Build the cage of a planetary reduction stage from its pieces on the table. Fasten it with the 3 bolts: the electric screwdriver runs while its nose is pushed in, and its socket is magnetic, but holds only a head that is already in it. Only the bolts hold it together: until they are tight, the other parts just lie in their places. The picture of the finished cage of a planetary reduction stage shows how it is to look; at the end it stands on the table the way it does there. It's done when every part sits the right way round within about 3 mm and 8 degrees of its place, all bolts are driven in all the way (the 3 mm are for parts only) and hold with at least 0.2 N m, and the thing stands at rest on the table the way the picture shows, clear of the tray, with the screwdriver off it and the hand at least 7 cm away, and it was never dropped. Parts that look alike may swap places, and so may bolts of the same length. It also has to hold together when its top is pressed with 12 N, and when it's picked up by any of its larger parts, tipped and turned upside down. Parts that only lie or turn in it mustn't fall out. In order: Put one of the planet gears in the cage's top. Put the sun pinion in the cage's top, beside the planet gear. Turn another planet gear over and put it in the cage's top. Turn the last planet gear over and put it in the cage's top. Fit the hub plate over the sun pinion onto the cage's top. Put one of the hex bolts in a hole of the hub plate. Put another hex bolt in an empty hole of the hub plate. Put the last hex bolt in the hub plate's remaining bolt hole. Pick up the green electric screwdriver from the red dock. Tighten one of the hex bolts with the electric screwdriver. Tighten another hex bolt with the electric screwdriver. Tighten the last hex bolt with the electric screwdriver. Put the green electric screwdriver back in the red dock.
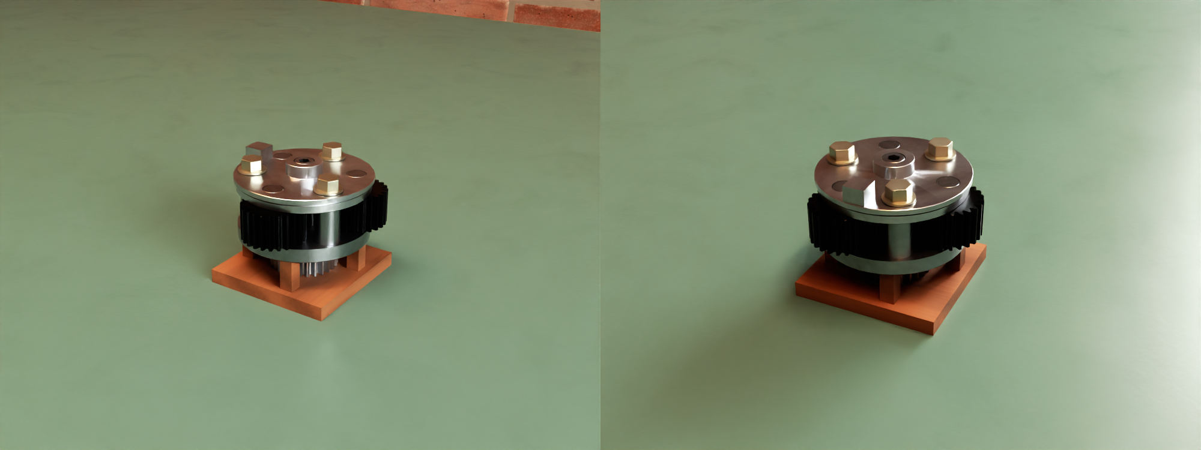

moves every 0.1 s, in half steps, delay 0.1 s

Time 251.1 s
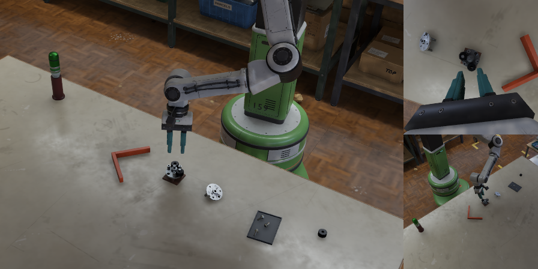C539 R495816617500599484400500503030e572727615

R499490498525500500500
R500496500515500501500
hold
hold
hold
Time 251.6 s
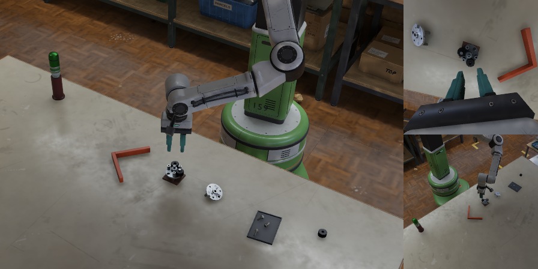C539 R495814617499600500400499503030e573727615

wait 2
B503505500
B509516500
B516528500
B521538500
B524545500
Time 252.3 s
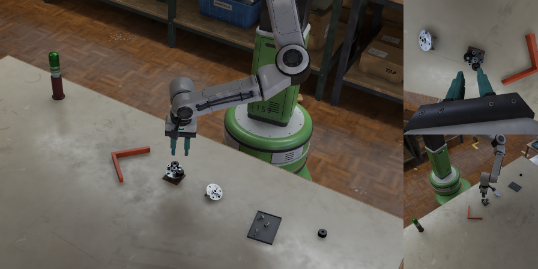C539 R502814609500600500400500503030e581727605

B525546500
B524543500
B520536500
B514524500
B506511501
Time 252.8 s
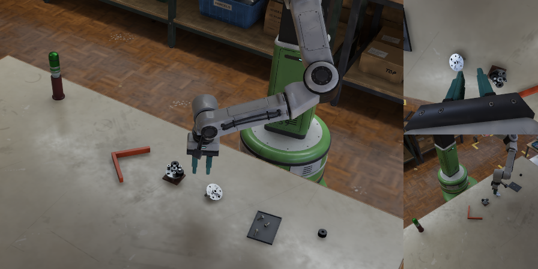C539 R518814588499600500400499503030e596727587

hold
hold
hold
hold
hold
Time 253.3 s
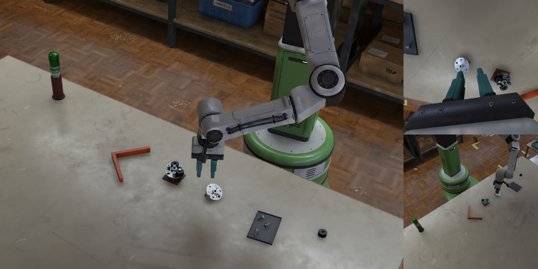C539 R519814588500600500400500503030e597727587

hold
hold
hold
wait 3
R506500498500496500509
R517500493500488500500
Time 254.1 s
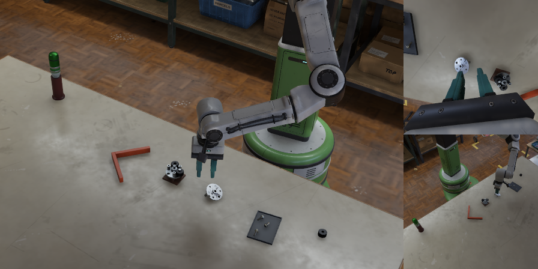C539 R519814588500600500400500502030e597727587

R533498485500478500500
R557500474500462500500
R576500463500448500500
R589500457500438500500
R594502453500434500500
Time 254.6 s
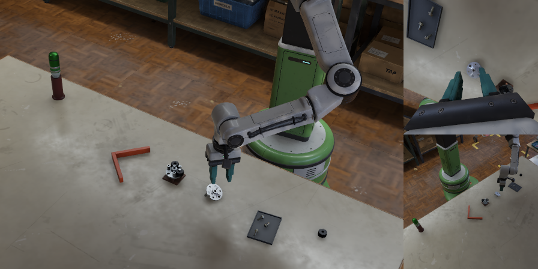C539 R537814579499600500408499460039e612728592

R598504452500434500500
R600508451500434500500
R598510452500432500500
R596512453499432498500
R596518451499434498500e541506537
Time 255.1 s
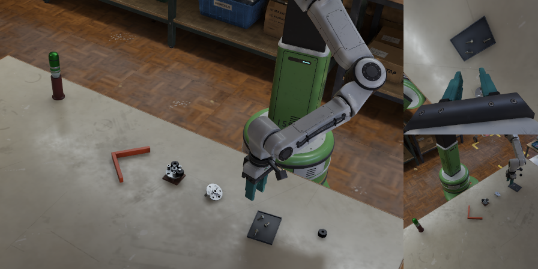C539 R560817568499600500443499418039e630731605

R596522451500434500500
R594522453500434500500
R595522455500436500500
R594524453500436500500
R592528454500438500500
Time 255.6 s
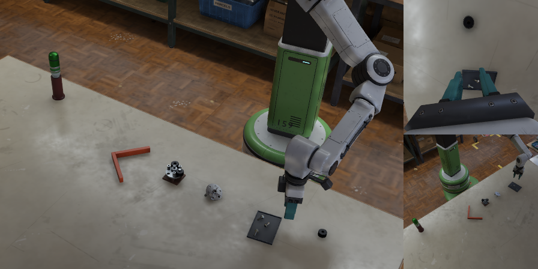C539 R585823555499600500499500400039e636734614

R583528459499442498500
R569524467499450498500e497504503
R552516477499464498500
R531508486498478501500
R513504494
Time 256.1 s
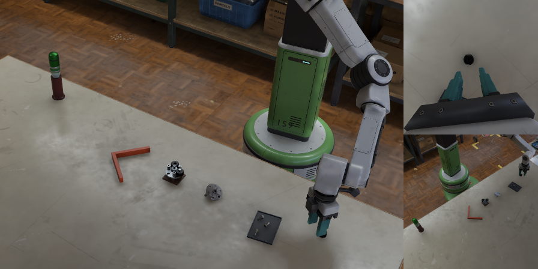C539 R602828547499600500538500407039e636736615

hold
hold
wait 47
R500496500
R500482500
R502464499
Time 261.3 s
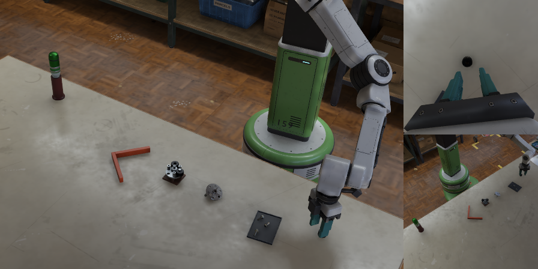C539 R602828547499600499538500408039e636735616

R501440497
R499418498
R498404501
R500396500e534450493
R500392500502500499500
